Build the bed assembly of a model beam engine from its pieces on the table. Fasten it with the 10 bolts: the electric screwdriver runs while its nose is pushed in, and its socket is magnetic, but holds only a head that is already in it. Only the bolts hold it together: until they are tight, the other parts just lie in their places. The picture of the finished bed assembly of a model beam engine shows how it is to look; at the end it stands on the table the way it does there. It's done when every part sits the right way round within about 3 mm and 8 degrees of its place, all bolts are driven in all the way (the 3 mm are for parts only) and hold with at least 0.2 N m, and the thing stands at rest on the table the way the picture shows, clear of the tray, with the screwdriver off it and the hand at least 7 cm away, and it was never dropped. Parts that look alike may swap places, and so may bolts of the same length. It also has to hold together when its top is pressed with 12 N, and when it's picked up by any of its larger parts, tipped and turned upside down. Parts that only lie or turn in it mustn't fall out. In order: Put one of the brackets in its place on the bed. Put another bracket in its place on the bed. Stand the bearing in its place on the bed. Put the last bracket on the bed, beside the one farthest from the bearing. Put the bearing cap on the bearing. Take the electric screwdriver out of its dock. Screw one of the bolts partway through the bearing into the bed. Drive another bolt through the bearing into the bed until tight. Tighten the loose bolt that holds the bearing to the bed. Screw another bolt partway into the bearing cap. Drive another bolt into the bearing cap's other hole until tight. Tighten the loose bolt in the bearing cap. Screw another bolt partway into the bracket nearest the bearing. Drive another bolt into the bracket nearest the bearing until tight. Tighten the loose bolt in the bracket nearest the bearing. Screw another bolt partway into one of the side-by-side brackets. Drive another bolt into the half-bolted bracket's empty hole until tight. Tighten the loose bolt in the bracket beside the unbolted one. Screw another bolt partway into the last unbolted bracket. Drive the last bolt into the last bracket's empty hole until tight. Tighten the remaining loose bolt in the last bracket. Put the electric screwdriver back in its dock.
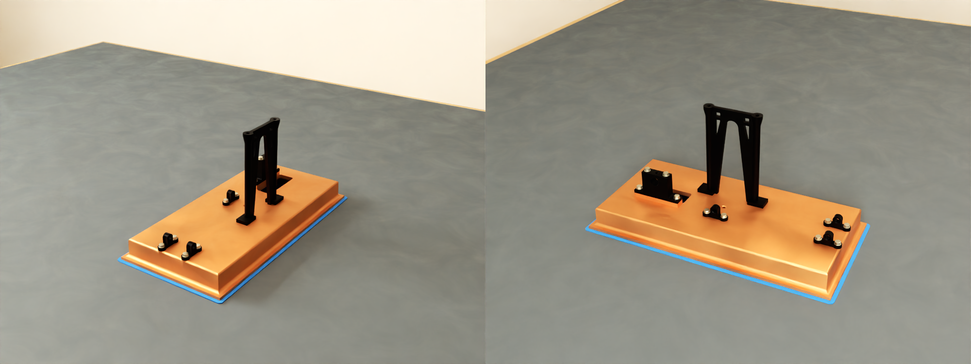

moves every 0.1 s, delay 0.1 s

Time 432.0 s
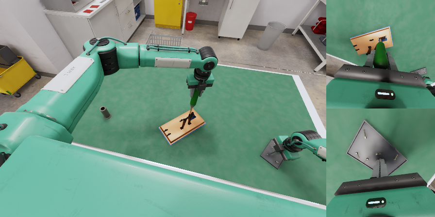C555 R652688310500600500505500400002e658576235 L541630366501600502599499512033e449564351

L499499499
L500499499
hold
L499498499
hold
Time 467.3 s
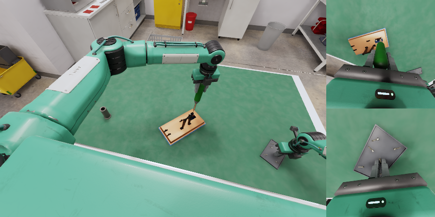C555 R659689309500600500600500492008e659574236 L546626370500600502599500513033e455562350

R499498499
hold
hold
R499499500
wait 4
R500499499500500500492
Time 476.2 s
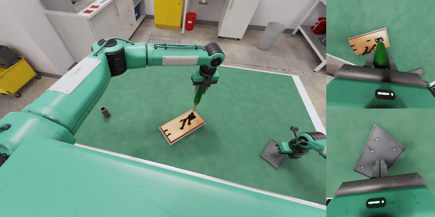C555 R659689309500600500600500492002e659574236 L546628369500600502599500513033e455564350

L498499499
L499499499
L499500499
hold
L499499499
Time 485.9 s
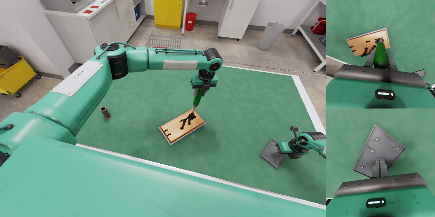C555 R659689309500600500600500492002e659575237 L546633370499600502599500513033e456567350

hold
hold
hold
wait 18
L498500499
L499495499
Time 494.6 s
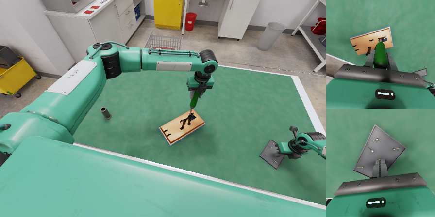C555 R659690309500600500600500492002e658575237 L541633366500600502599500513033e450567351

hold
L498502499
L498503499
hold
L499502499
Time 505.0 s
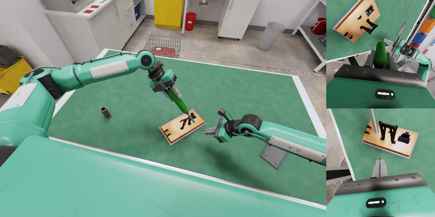C555 R551656329447581525544501590002e649585261 L514617348562573472573433486033e391584333

R482486505501499501500 L495501487501501496500
R492491502
R497496500 L499499496500501499500
hold
hold
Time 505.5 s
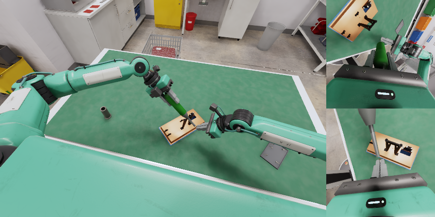C555 R544651331445579526542500591002e648586264 L513618344565571472570430484033e389585331

hold
hold
L500498499500500499500
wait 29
R499498498
R498498497
R497497497
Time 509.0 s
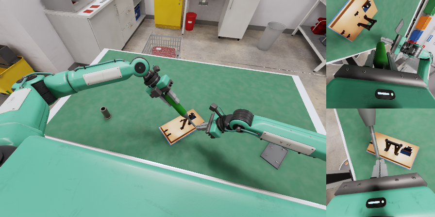C555 R543651331445579526542500591002e648586264 L513618344565571472569430484033e389585331

R496496497
R497496498
R498497499
R498499500
hold
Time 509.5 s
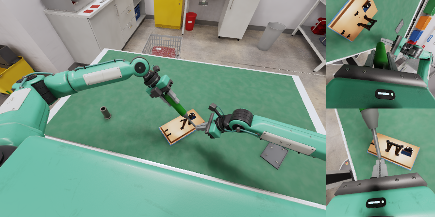C555 R542650331445580526543500591002e647586265 L513618344565571472569430484033e389585331

R498499499
R498498499
hold
R498498500
hold
R497498500
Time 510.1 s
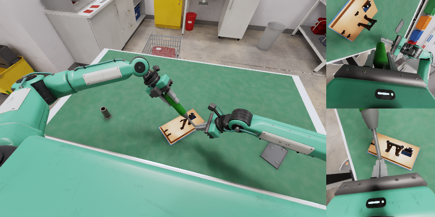C555 R542650331445580526543500591002e647586265 L513618344565571472570430484033e389585331

hold
R497498499
hold
hold
R497496500
R496495500
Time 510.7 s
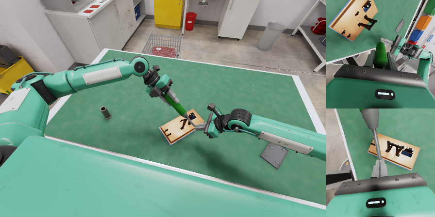C555 R541650331445580526543500590002e647586266 L512618344565571472570430484033e389585331

R496495500
R497495500
R498495500
R499495500
hold
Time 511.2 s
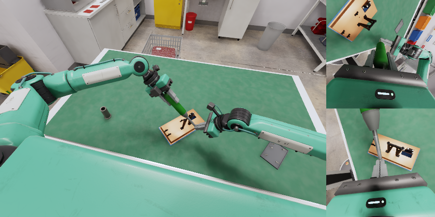C555 R541650331446580525543500590002e647586266 L512617345565570472569430484033e388585331

R498496501
R498498500
R499500499
R500501498
R501501498
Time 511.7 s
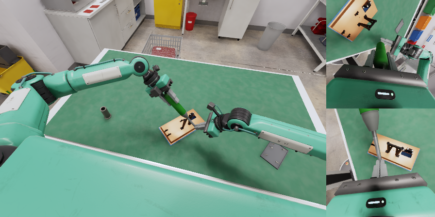C555 R541650331445580526542500591001e647586266 L512618344565571472569430484033e389585331

hold
R500499498
hold
hold
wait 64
R499500499500500500514
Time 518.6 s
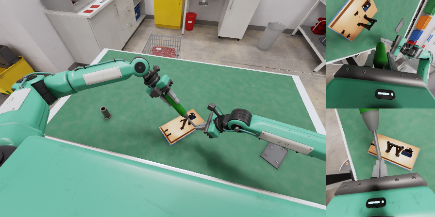C555 R541650331445580526543500591001e647586265 L513618344565571472569430484033e389585331

hold
hold
hold
R505496496 L497494501
R513490493 L492486505500499501500e497489502
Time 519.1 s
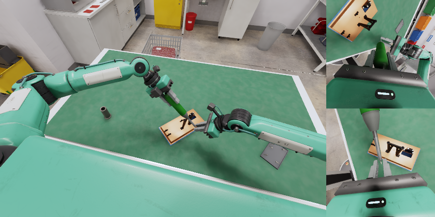C555 R542650330445580526543500591015e647586265 L513618344565571472569430484033e389585331

R525488489500500499500 L493478514500499506500
R538492485499500497500e518478474 L500473524499498512500
R547499483498500496500 L511479531500495518500
R548506484497500495500 L520491533502492524500
R548511485496501494503 L524505527504490527500
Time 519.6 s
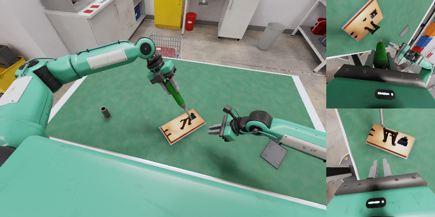C555 R561648324449583524543500590015e656577251 L514609357546585476586450489033e401573341

R549513485496501492500 L526514517507489527500
R549513484496501492495 L525521507510487525500
R548513483496501491500e507486479 L525527499512486523500e560486514
R548513484495501491500 L522532496511487519500
R549513486495501490500 L518535496510489514500
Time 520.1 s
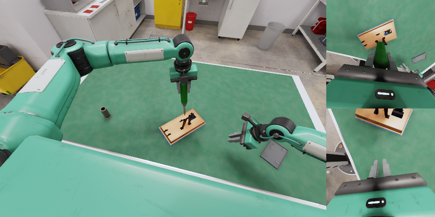C555 R586655317462591519544500590013e660570238 L527622362508600497599492506033e430564351

R549514486495501490500 L511532497507492509500
R546514486495501490500 L504524497
R547514485495501490503 L500515498
R547514485495501491500 L498506498
R550515486495501491496
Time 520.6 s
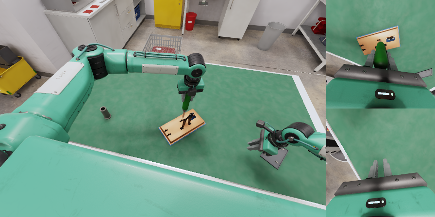C555 R612663310478597511546500589016e661567230 L530633361500600503599499513033e437569351

R551515487496501491500
R551514487496501491494e501495495
R550514486496501491500
R548514486496501492500
R547515486496501493500
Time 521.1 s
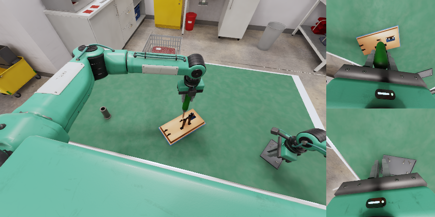C555 R636671304492600504547500588010e661565226 L530633361500600503599499513033e437569351

R543517487497501494500
R535522489498501495500
R523523492
R509520496
R501513498
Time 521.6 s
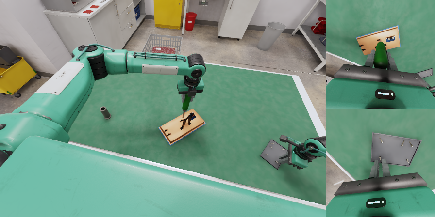C555 R654683299499600500549500587010e661568227 L530633361500600503599499513033e437569351

hold
R498500499
hold
hold
hold
hold
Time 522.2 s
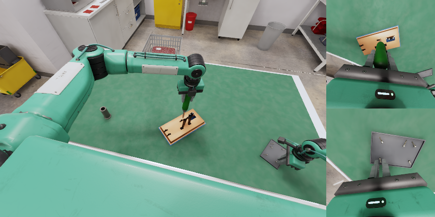C555 R654684299500600500549500587010e661569228 L530633361500600503599499513033e437569351

hold
hold
hold
hold
hold
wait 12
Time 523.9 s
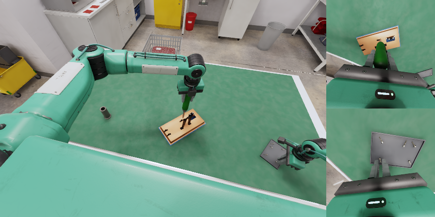C555 R654684299500600500549500587010e661568228 L530633361500600503599499513033e437569351

hold
hold
hold
hold
hold
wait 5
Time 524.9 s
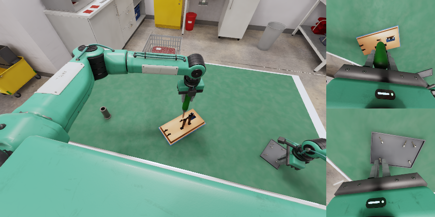C555 R654684299500600500549500587010e661568228 L530633361500600503599499513033e437569351

hold
hold
hold
hold
hold
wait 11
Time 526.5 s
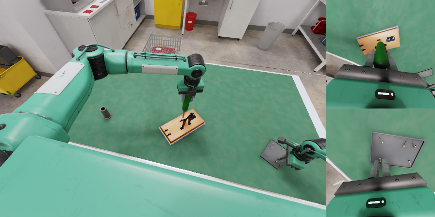C555 R654684299500600500549500587010e661568228 L530633361500600503599499513033e437569351

hold
hold
hold
hold
hold
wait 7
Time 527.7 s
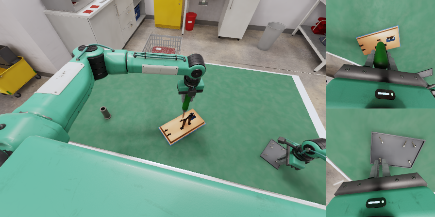C555 R654684299500600500549500587010e661568228 L530633361500600503599499513033e437569351

hold
hold
hold
hold
hold
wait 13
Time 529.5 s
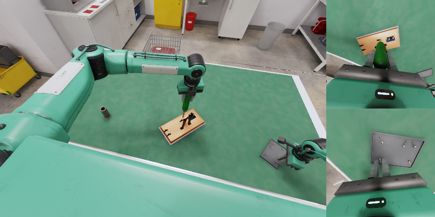C555 R654684299500600500549500587010e661568228 L530633361500600503599499513033e437569351

hold
hold
hold
hold
hold
hold
